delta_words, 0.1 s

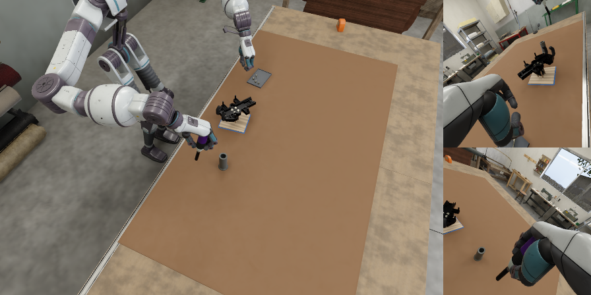R -87 941 709, 1 100 0, 100 -1 1, 25, tips 22 37 152, 33 82 154, 9 83 153. L 128 1134 1388, -3 100 -8, -40 6 91, 2, tips 24 -42 132, 27 -75 134, 9 -53 89. Base. Camera 2033, 0 80 59, 100 0 0

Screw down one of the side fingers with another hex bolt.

R up 2 away 1 tipaway 0 close 15t501523492i499490497m499487495 L right 24 down 33 away 31 ccw 14 tipright 1 close 1t500499499i500502500m500500496
